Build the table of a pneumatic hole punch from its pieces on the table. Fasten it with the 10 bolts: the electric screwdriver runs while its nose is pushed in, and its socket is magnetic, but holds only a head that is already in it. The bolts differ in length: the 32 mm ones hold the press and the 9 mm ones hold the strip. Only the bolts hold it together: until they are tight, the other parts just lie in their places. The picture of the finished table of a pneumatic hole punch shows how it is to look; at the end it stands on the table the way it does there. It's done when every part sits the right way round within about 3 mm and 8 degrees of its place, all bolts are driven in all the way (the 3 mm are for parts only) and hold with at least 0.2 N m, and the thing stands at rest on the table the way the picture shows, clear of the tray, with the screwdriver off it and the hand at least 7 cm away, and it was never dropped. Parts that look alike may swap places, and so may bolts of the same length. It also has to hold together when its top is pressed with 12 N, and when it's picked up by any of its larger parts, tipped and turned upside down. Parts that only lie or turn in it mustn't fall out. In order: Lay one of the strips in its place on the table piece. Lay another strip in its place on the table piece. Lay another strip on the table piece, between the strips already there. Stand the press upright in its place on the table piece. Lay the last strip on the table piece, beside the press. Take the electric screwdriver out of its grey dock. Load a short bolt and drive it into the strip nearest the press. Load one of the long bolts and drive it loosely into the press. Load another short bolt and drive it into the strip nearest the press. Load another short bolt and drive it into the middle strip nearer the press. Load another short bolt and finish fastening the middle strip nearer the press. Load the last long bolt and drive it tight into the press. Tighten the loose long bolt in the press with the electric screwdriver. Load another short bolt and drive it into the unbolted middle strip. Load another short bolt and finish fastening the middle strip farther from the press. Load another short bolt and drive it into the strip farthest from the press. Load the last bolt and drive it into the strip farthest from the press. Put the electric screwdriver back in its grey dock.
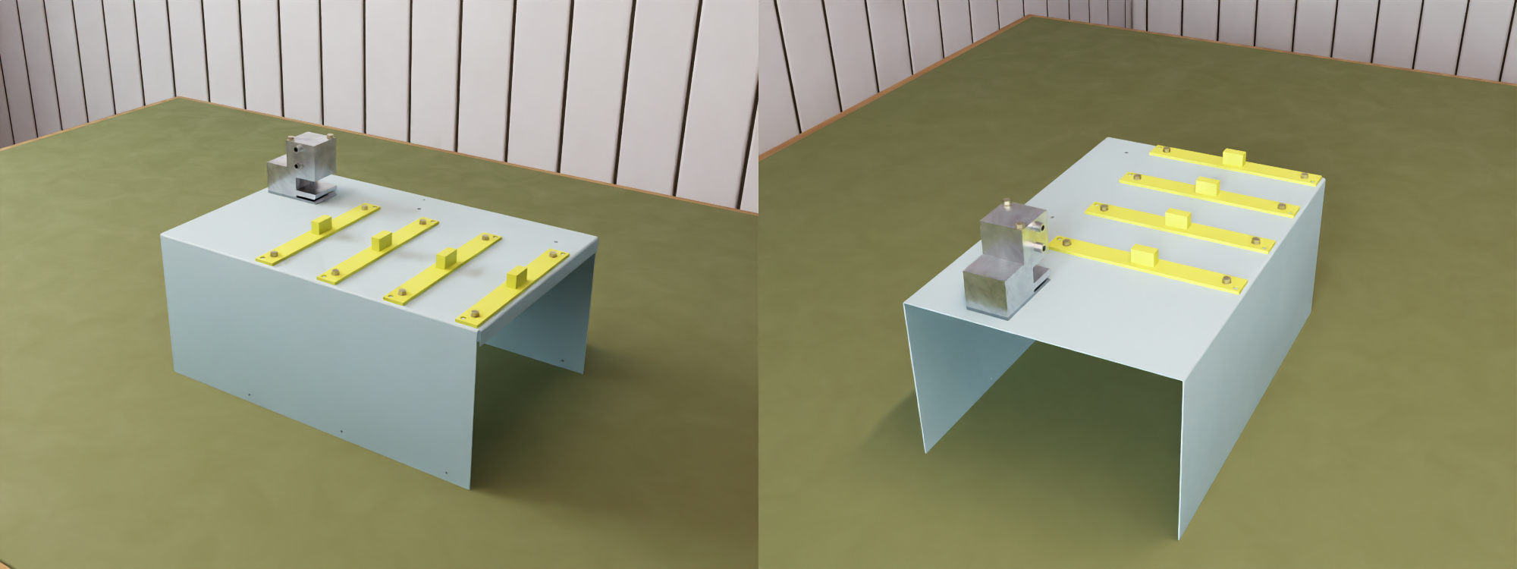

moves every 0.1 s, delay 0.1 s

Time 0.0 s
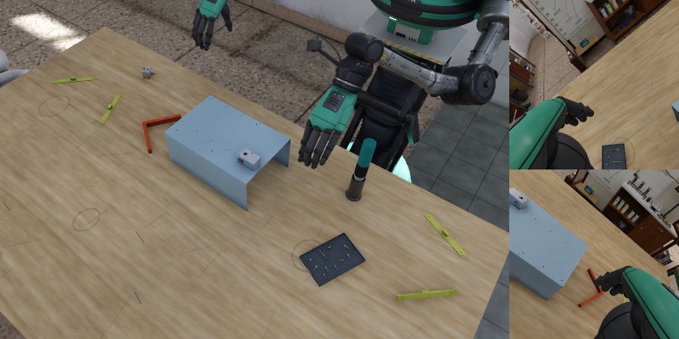C551 R470681525500600501440501420096t515488623i521606624m504606625r487607622l472604602e529571579 L534670407501600500560499580096t515512623i521394624m504394625r487393622l472396602e624659441

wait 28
Li499500500m500513500r500505501
Li496500500m500539491r500528499l501515506
Li495500500m501556468r501560478l505546502
Li495500500m502546454r502559452l507563478
Lm502523460r504534447l506547454
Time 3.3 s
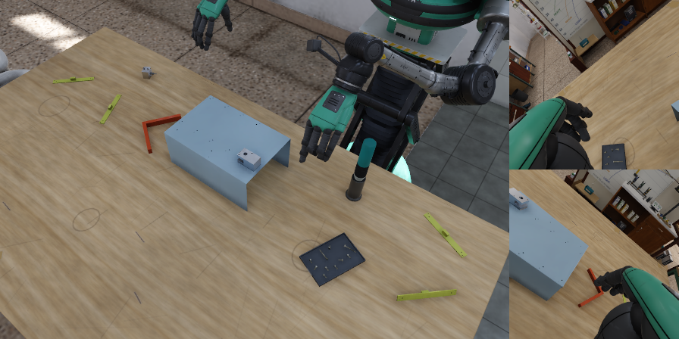C551 R470681525500600501440501420096t515488623i521606624m504606625r487607622l472604602e529571579 L534670407501600500560499580078t515512623i517395624m505444605r486441612l474428608e624659441

Lm501506479l504519457
Lr500500488l500500479
Ll500498495
Lm500500499l501500498
Ll501500498
hold
Ll500500499
hold
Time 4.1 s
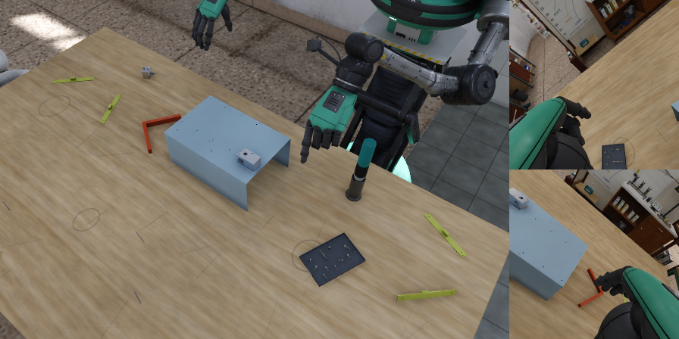C551 R470681525500600501440501420096t515488623i521606624m504606625r487607622l472604602e529571579 L534670407501600500560499580072t515512623i515395624m506456574r490460566l479461560e624659441

Lt500498501i500501501
L507503499500501500500e508502496
L516508498500502500500t500499500i500504501e520504491
L525514496500502500500t500497501i500501501
L530517496500503500500t500490503i500506502m500500499r500500499l500500499
L536522496500504500500t500479504i500516503m500500497r500500497l500500497
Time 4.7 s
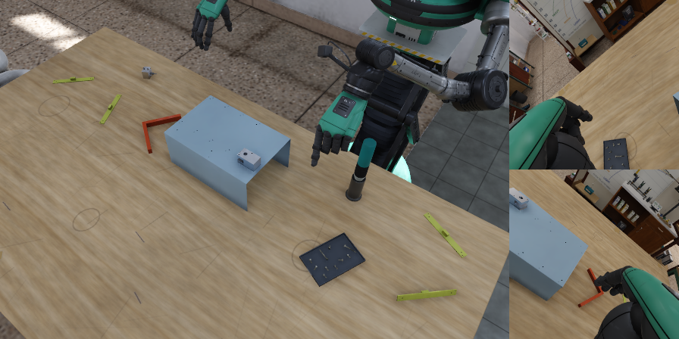C551 R470682525500600501440501420096t515488623i521606624m504606625r487607622l472604602e529571579 L541674405501600500562499579067t515509624i515399625m506456574r490460566l479461560e631662439

L541525494500505500500t500469502i501530503l501500497
L544529493501506500500t501470500i502529501m500500497r500500497e550518499
L545531495501506500500t501472497i502527498m500500497r500500497l501499497
L546532496501506500500t500512498i499484498m500501500r500500499l500500499
L545532496500505500500t499494498i499506498m500501504r500500502l500500502
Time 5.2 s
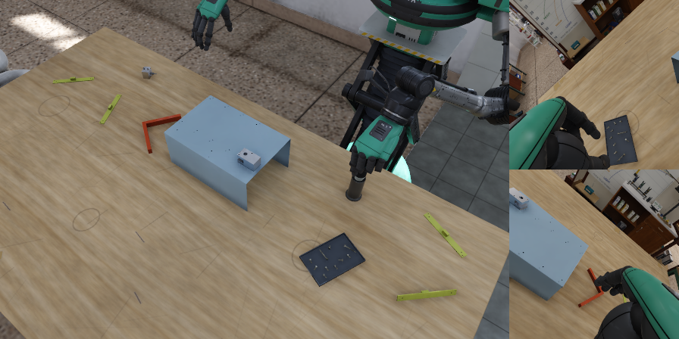C551 R470682525500600501440501420096t515488623i521606624m504606625r487607622l472604602e529571579 L563689403501600500569499572008t516470626i517436627m506456570r490460562l479460556e654672438

L545533495500505499500t499501499i499501498m500501504l500501503
L545534494500505499500i500509498m500500502
L545532493501506500500t500505499i500495498m500499501r500500502l500500502
L544530493501506500500t500504500i499495500
L544529493500505500500t500504500i499496500r500499501
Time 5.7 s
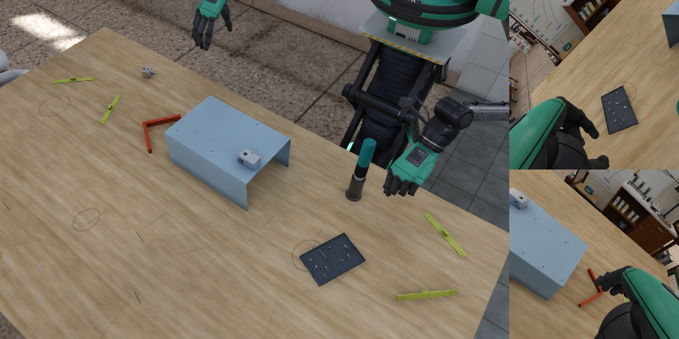C551 R470682525500600501440501420096t515488623i521606624m504606625r487607622l472604602e529571579 L586705399501600500576499565016t515475624i516431625m506457574r490460565l479461559e680675443

L545529493500505500500
L546529494500506500500t500503500i500498500
L546530494500506500500t500499500i500502500
L546530494500505500500
L545530494500505500500i500502500
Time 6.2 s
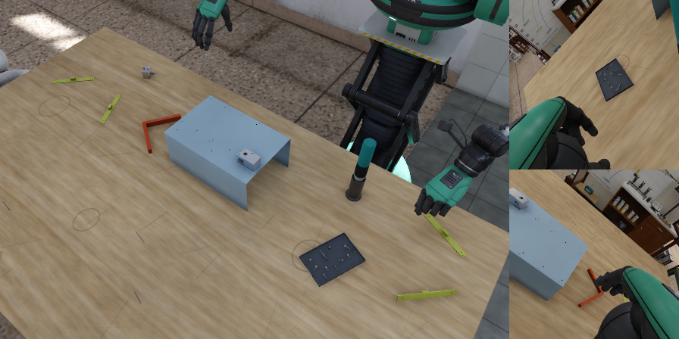C551 R470682525500600501440501420096t515488623i521606624m504606625r487607622l472604602e529571579 L609721396501600499582500557019t515477625i515429626m506456574r490460566l479461560e701667450

L542529494500505500500t500498500i500502500
L538528494501504500500t501490498i501510498m500500499r500500499l500500499
L528524496501503499500t501481495i502519495m500500497r500500497l501500497
L516520498500502499500t502472490i504527489m500500497
L506512500t502479492i503519492m500500497r500500497l501499497
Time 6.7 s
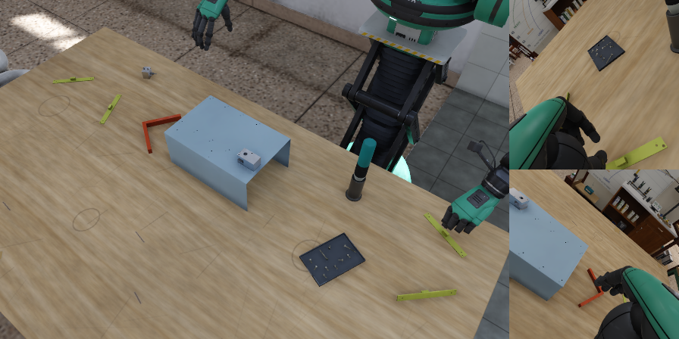C551 R470681525500600501440501420096t515488623i521606624m504606625r487607622l472604602e529571579 L628735393501600500586499551000t516463622i517444622m506456572r490460564l479461558e711659453

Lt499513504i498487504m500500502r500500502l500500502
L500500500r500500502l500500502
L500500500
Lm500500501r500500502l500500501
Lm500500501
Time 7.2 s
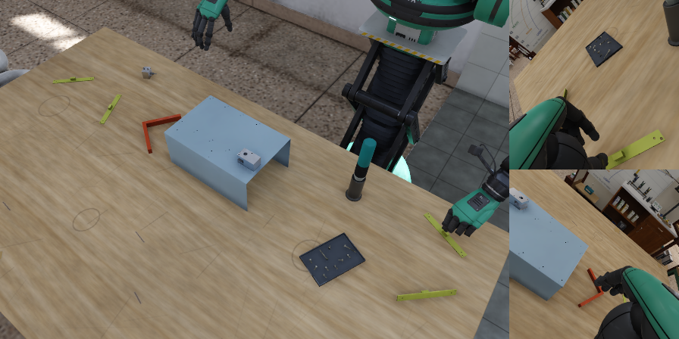C551 R470682525500600501440501420096t515488623i521606624m504606625r487607622l472604602e529571579 L629737393502600500586499550010t515471624i515436625m506456574r490460565l479461558e711660454

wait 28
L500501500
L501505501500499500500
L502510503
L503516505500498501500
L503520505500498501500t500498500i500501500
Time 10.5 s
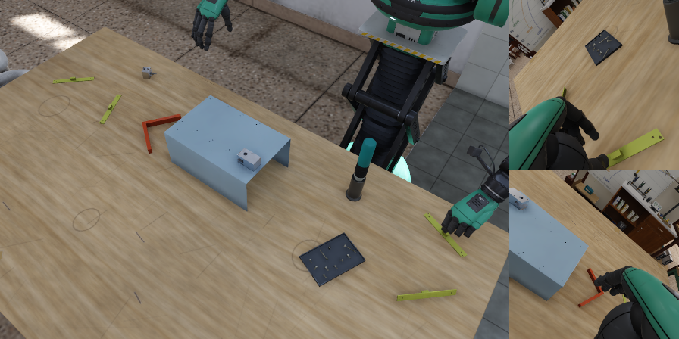C551 R470682525500600501440501420096t515488623i521606624m504606625r487607622l472604602e529571579 L629739393502600500586499551011t515472624i515435625m506456574r490460566l479461559e710661454

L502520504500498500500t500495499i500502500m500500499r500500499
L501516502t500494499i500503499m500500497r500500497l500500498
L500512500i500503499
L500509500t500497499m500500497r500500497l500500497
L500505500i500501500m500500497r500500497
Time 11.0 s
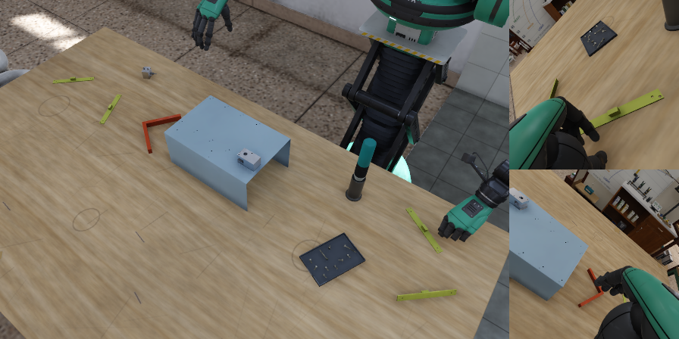C551 R470682525500600501440501420096t515488623i521606624m504606625r487607622l472604602e529571579 L630748394501600500585499553005t515467624i516438624m506456572r490460564l479461558e709666456

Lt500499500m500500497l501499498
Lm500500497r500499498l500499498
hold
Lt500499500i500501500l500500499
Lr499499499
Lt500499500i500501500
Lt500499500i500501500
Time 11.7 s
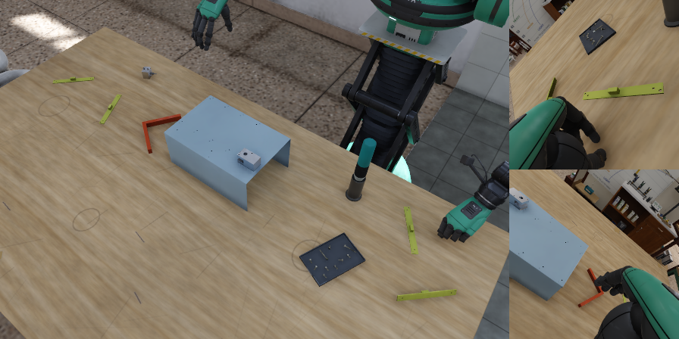C551 R470682525500600501440501420096t515488623i521606624m504606625r487607622l472604602e529571579 L630749394501600500585499553001t515464623i516441624m507456567r490458560l478460554e708667457

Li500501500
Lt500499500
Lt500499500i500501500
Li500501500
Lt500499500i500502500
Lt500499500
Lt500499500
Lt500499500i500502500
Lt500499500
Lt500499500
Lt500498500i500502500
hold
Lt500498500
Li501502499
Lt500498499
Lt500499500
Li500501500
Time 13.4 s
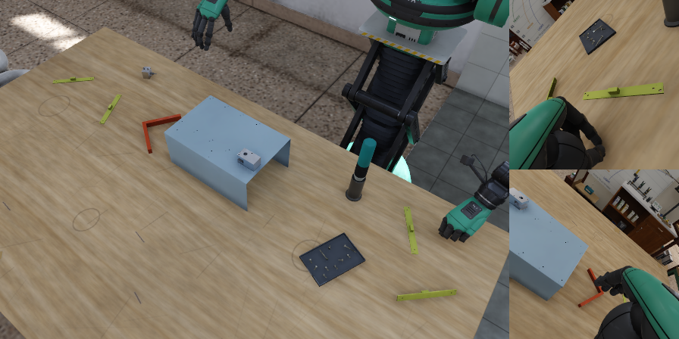C551 R470682525500600501440501420096t515488623i521606624m504606625r487607622l472604602e529571579 L630749394501600500585499553000t516459624i517446624m507456567r490458560l478460554e708667457

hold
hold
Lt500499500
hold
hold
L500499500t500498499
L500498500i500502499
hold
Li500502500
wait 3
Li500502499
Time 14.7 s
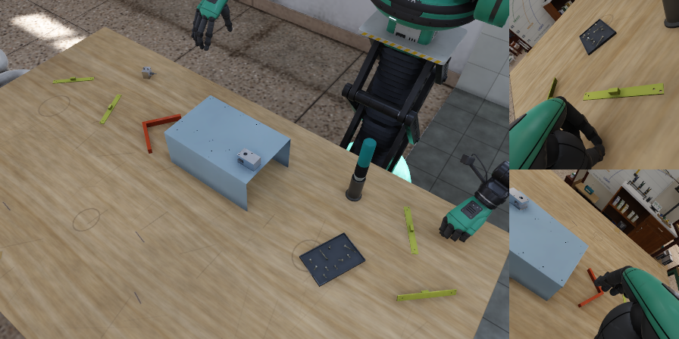C551 R470682525500600501440501420096t515488623i521606624m504606625r487607622l472604602e529571579 L630749394501600500585499553000t516459623i516446624m507456567r490458560l478460554e708666457

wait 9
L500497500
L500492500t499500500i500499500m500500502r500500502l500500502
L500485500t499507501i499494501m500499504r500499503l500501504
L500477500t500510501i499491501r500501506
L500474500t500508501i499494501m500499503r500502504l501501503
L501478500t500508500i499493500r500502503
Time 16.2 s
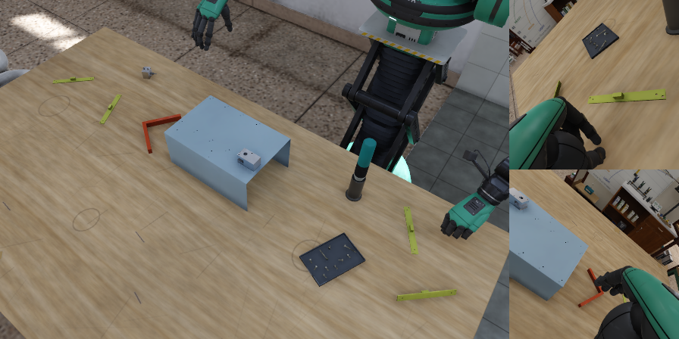C551 R470682525500600501440501420096t515488623i521606624m504606625r487607622l472604602e529571579 L630743394501600500585499553001t515464624i516441625m507455571r490458563l478461557e710663456

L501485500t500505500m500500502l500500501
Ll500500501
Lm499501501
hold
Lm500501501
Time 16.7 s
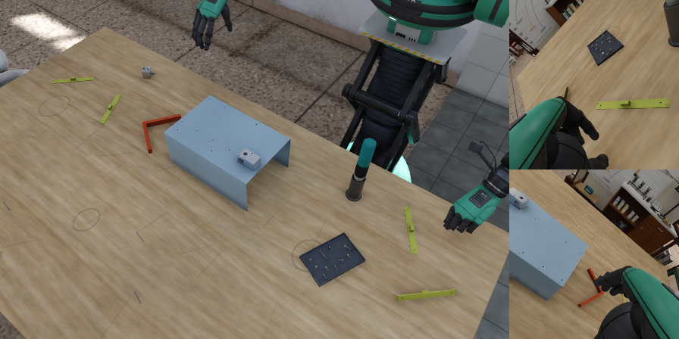C551 R470682525500600501440501420096t515488623i521606624m504606625r487607622l472604602e529571579 L630736394501600500585499553012t515472624i515435625m506455574r490460566l479461560e712658455

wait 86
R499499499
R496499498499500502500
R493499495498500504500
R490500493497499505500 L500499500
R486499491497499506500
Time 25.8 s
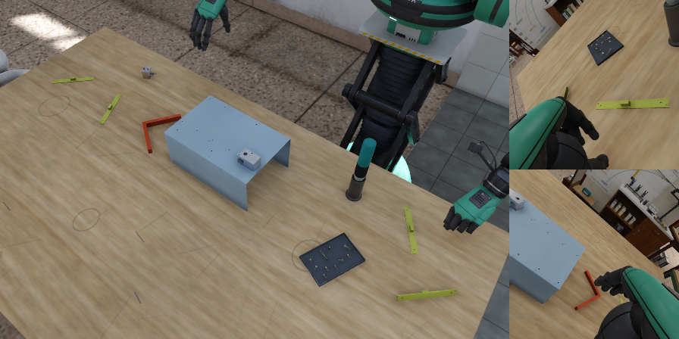C551 R468681523497600499440497420096t515488623i521606624m504606625r487607622l472604602e528573581 L630736394501600500585499553012t515472624i515435625m507456575r490460566l479461560e712658455

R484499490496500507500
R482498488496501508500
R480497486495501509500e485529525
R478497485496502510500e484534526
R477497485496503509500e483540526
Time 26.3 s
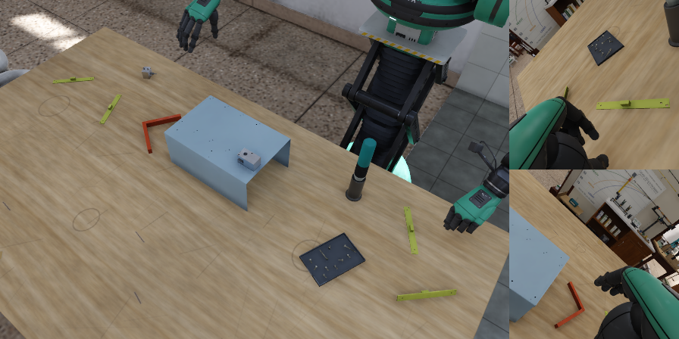C551 R458680517483598492441484421096t515488623i521606624m504606625r487607622l472604602e522583591 L630736394501600500585499553012t515472624i515435625m507456575r490460566l479461560e712658455

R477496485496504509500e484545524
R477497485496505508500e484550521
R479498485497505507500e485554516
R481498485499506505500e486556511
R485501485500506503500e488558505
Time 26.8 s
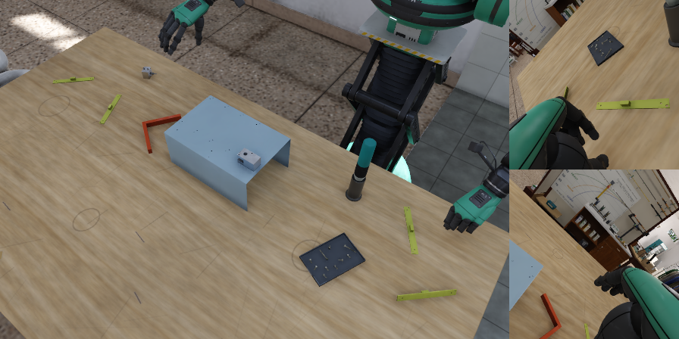C551 R446679509469595489438472427096t515488623i521606624m504606625r487607622l472604602e514605602 L630736394501600500585499553012t515472624i515435625m507456575r490460566l479461560e712658455

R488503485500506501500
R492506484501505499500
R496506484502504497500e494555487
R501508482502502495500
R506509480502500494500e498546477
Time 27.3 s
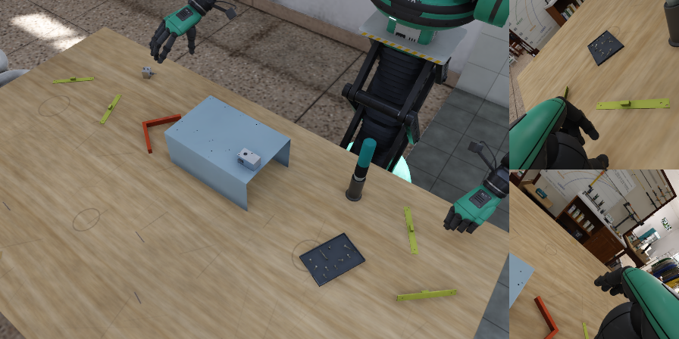C551 R442681502471595494431475432096t515488623i521606624m504606625r487607622l472604602e509636600 L630736394501600500585499553012t515472624i515435625m507456575r490460566l479461560e712658455

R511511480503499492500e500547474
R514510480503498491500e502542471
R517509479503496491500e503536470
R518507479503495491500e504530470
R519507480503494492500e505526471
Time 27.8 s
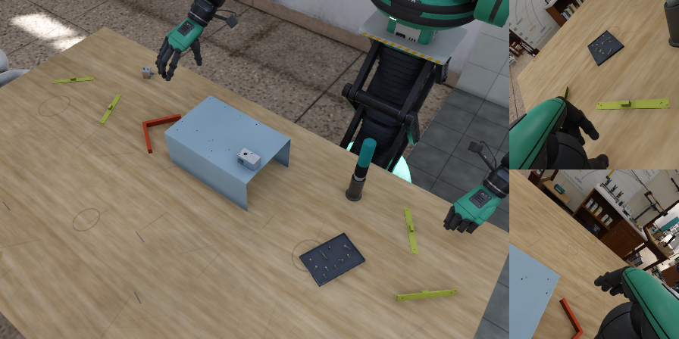C551 R448686491486599498432489428096t515488623i521606624m504606625r487607622l472604602e509657587 L630736394501600500585499553012t515472624i515435625m507456575r490460566l479461560e712658455

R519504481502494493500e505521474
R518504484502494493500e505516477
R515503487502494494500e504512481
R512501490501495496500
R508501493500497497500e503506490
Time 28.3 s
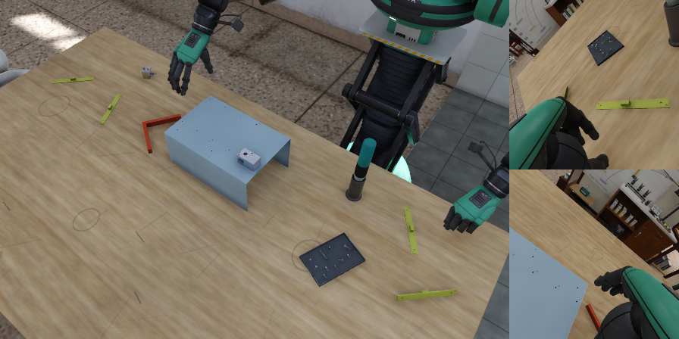C551 R458689482498600501439499421096t515488623i521606624m504606625r487607622l472604602e511668574 L630736394501600500585499553012t515472624i515435625m507456575r490460566l479461560e712658455

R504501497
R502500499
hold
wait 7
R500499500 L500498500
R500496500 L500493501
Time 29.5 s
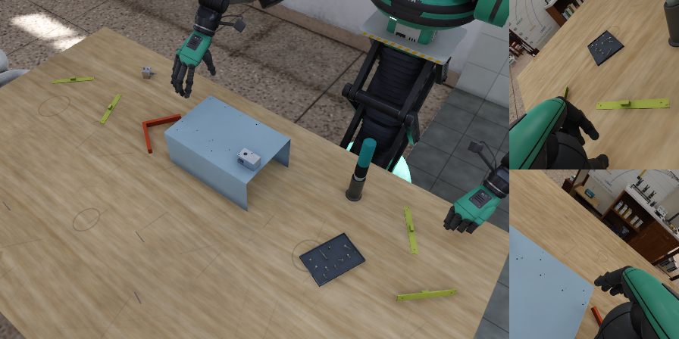C551 R459689481500600500440500420096t515488623i521606624m504606625r487607622l472604602e511669571 L630736394501600500585499553012t515472624i515435625m507456575r490460566l479461560e712658455

R500493500 L500486501
R500490500 L500476500
R500491500 L499467499e506469491
R500494500 L499460500
L498457501
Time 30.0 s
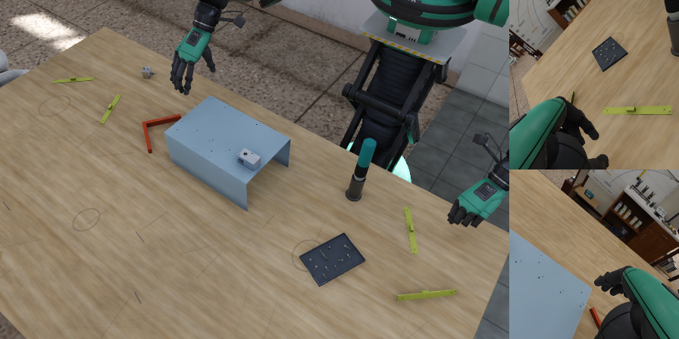C551 R459686481500600500440500420096t515488623i521606624m504606625r487607622l472604602e511668570 L630729394501600499585499553012t515472624i515435625m507456575r490460566l479461560e715649453

L498458503e491417480
Re500500499 L499459502
L502459499
L502462499
L501465499
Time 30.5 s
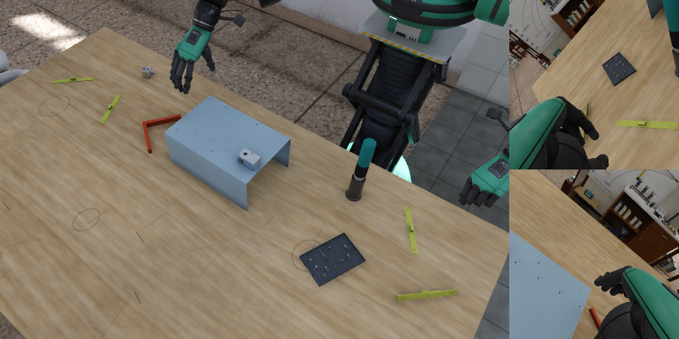C551 R459686481500600501440501420096t515488623i521606624m504606625r487607622l472604602e511668570 L629706395501600499585499553012t515472624i515435625m507456575r490460566l479461560e710613446

L503475500
L502486500
hold
hold
L500500500
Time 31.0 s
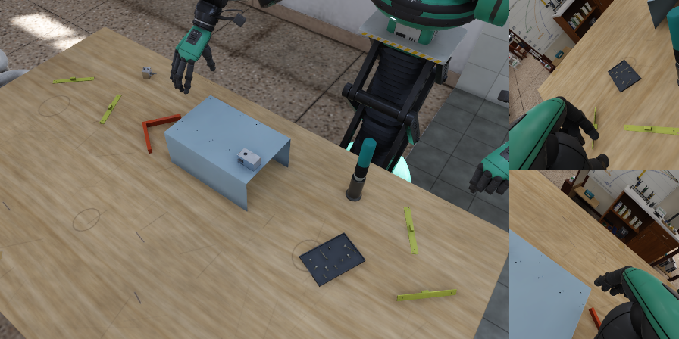C551 R459685481500600500440500420096t515488623i521606624m504606625r487607622l472604602e511668570 L630695395501600500585499553012t515472624i515435625m507456575r490460566l479461560e711606449

hold
hold
R500501500 L500502500e502504500
R500506500e500507499 L500508501e506519501
R500515500501500500500e499516499 L500516500e509533502
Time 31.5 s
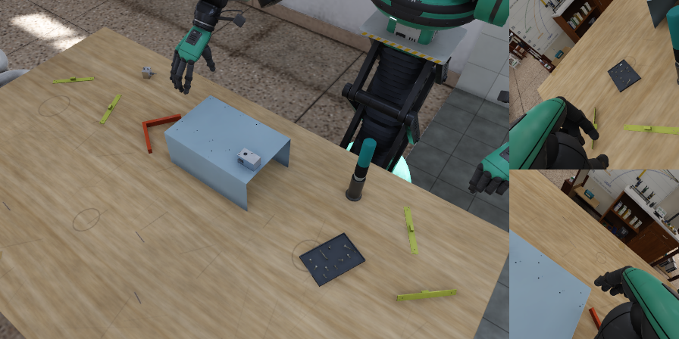C551 R459686481500600500440500420096t515488623i521606624m504606625r487607622l472604602e511668570 L630695395501600500585499553012t515472624i515435625m507456575r490460566l479461560e711607449

R500524500e498526499 L499524500e507538502
R500527500e497530499 L499527500e503535501
R500528500e497532500 L499527500e501530500
R500525500e496529500 L500524500e499526500
R500517500e495523500 L500518500
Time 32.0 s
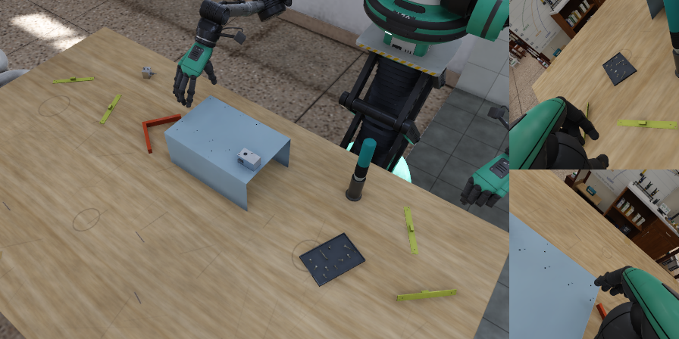C551 R459699481500600501440501420096t515488623i521606624m504606625r487607622l472604602e511680570 L630708395501600500585499553012t515472624i515435625m507456575r490460566l479461560e714624450

R500507500 L500509500e500512502
hold
L500498501
R501499501
L501501501
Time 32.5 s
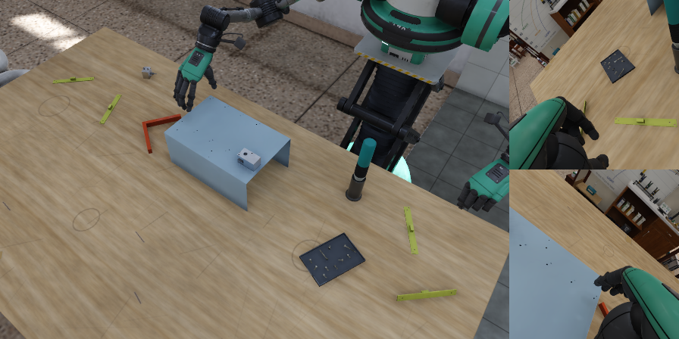C551 R459702481500600501440501420096t515488623i521606624m504606625r487607622l472604602e509687570 L630712395501600499585499553012t515472624i515435625m507456575r490460566l479461560e714629450

hold
hold
hold
hold
hold
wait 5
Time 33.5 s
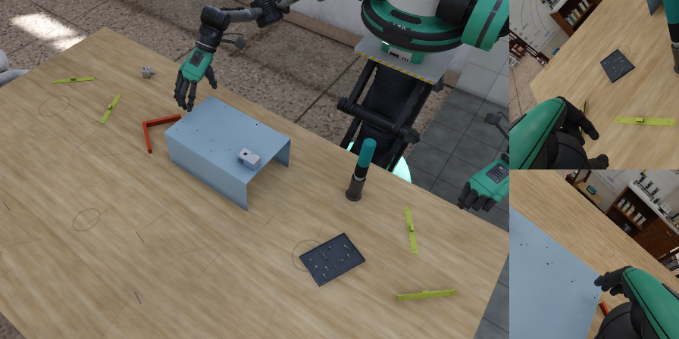C551 R459702481500600501440501420096t515488623i521606624m504606625r487607622l472604602e509687570 L630712395501600500585499553012t515472624i515435625m507456575r490460566l479461560e714629450

hold
L498500500500501500500
L494501501500503500500
L488502501500506499500
L483503502499508499500
L478504503498511498500
L476503502498513498500
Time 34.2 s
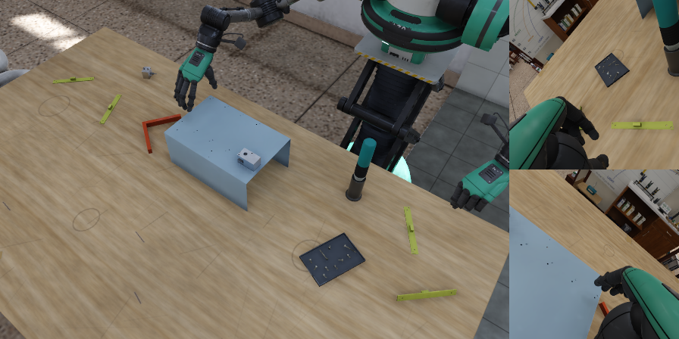C551 R459702481500600501440501420096t515488623i521606624m504606625r487607622l472604602e509687570 L626713395502600499588499547012t515472624i515435625m507456575r490460566l479461560e714635448

L474502502498514499500
L474501502498514499500
L476501501498513499500e486551493
L480501500498512500500e483553497
L485503501499511500500e481552501
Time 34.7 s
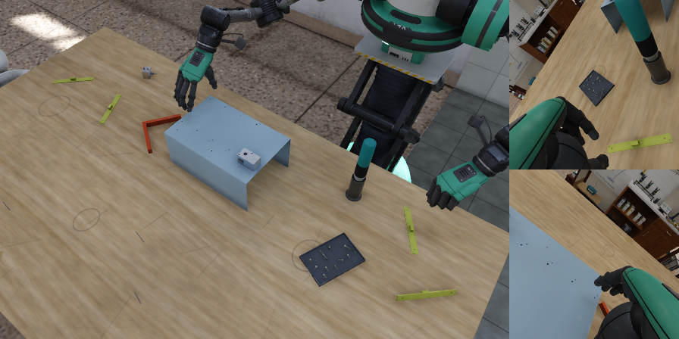C551 R459702481500600501440501420096t515488623i521606624m504606625r487607622l472604602e509687570 L613714396504600495597498524012t515472624i515435625m507456575r490460566l479461560e709658442

L488503501500510500500e479549504
L492504501501509501500e478546506
L496506502502507501500e478542509
L499508503502506500500e479537510
L500507503502505500500e481529509
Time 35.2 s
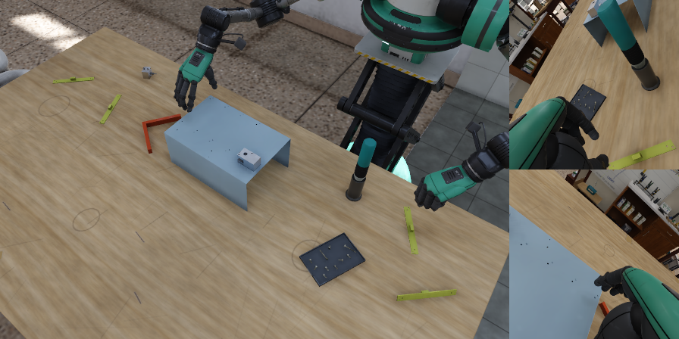C551 R459702481500600501440501420096t515488623i521606624m504606625r487607622l472604602e509687570 L608716397501600495600499507012t515472624i515435625m507456575r490460566l479461560e698683445

L501507503503504500500e485522508
L501505503e489515506
L500503502501501500500
hold
hold
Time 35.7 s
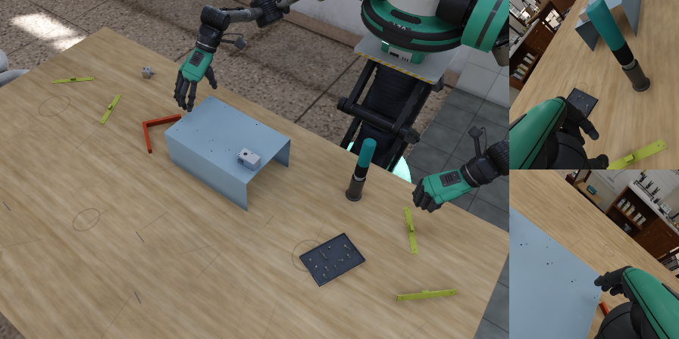C551 R459702481500600501440501420096t515488623i521606624m504606625r487607622l472604602e509687570 L608719399501600499600499501012t515472624i515435625m507456575r490460566l479461560e691693449

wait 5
L500500500
L500504500
L500511500
L501520500
L501526499
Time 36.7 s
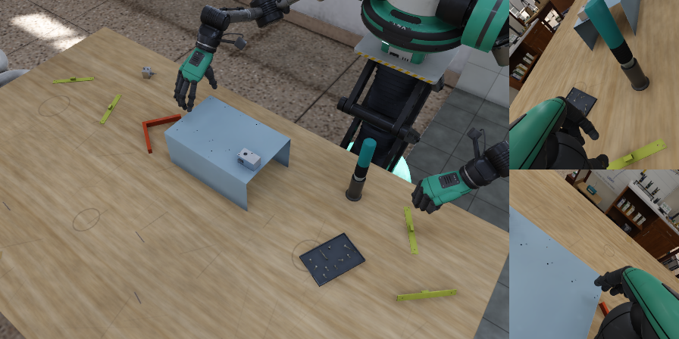C551 R459702481500600501440501420096t515488623i521606624m504606625r487607622l472604602e509687570 L608721399501600499600499501012t515472624i515435625m507456575r490460566l479461560e691694449

L500529500
L500527500
L501521501
L501514501
L500506501
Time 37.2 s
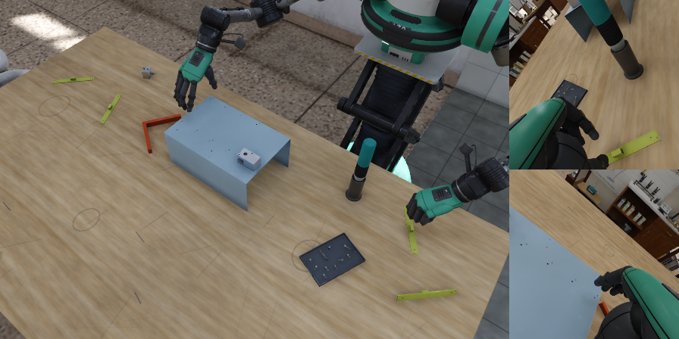C551 R459702481500600501440501420096t515488623i521606624m504606625r487607622l472604602e509687570 L608734398501600499600499501012t515472624i515435625m507456575r490460566l479461560e691697452

hold
hold
hold
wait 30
L500502500
L500507500
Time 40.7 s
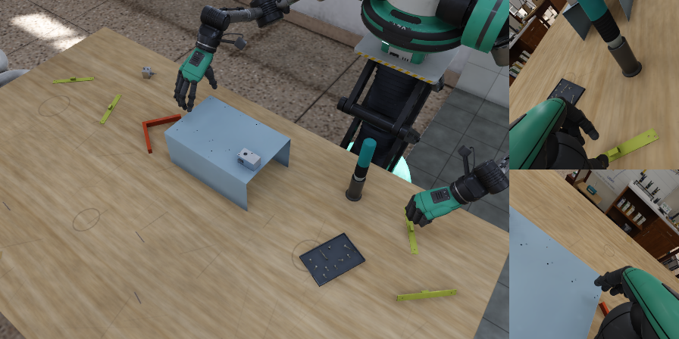C551 R459702481500600501440501420096t515488623i521606624m504606625r487607622l472604602e509687570 L608736399501600499600499501012t515472624i515435625m507456575r490460566l479461560e691697453

L500513500501500500500
L501520500
L501523500t500499500i500501500
L501521501t500495499i500504499m500500498r500499498l500500498
L500516501m500500497r500500497
